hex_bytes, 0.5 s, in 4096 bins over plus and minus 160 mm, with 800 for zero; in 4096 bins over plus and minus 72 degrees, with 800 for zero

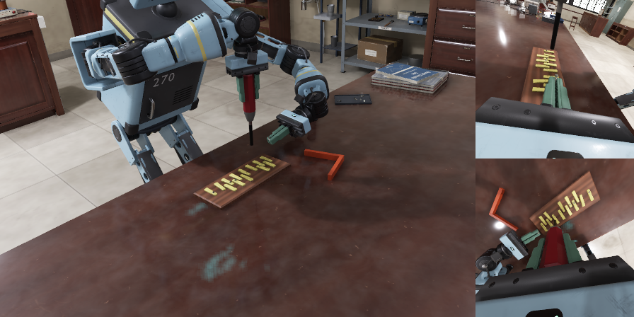R -6 464 1215, -1 100 0, -92 -1 -39, 33. L 57 648 1289, -78 29 -56, -58 0 81, 2. Base. Camera 731, -4 48 88, 100 8 0

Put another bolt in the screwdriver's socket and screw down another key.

800800800800800800FF68BC756B928B39297DEF48800800800
